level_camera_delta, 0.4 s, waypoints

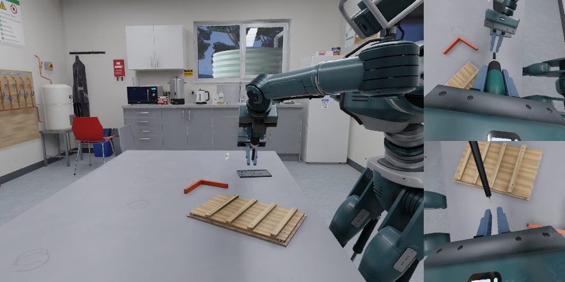R 149 279 1014, -6 80 -60, -100 -1 8, 13. L 139 151 871, 6 71 71, 100 -1 -8, 30. Base. Camera 404, 0 19 98, 100 1 0

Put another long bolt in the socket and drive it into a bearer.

R500500503 L500500500499500500470 B500500500
